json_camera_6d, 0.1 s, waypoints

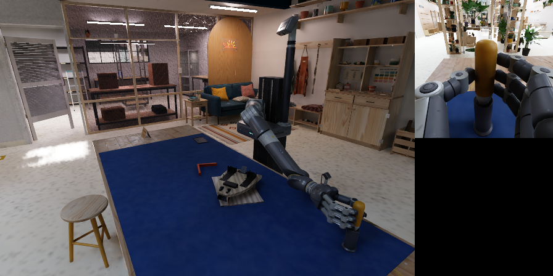R 533 278 820, 40 31 -87, -92 18 -36, 28, tips 0 -25 174, 30 26 178, 0 27 178, -30 27 177. Base. Camera 690, -2 -94 -33
{"arm": {"position": [0.533, 0.278, 0.820], "rotation": [-0.050, -0.934, -0.353, -0.916, 0.184, -0.356], "gripper": 0.028, "thumb": [0.000, -0.025, 0.174], "index": [0.030, 0.026, 0.178], "middle": [0.000, 0.027, 0.178], "ring": [-0.030, 0.027, 0.177]}, "base": [0.000, 0.000, 0.000]}

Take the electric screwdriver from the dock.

{"arm": {"position": [0.533, 0.264, 0.817], "rotation": [-0.054, -0.933, -0.357, -0.916, 0.188, -0.354], "gripper": 0.014, "thumb": [0.000, 0.000, 0.163], "index": [0.030, 0.013, 0.174], "middle": [0.000, 0.014, 0.174], "ring": [-0.030, 0.014, 0.173]}, "base": [0.000, 0.000, 0.000]}
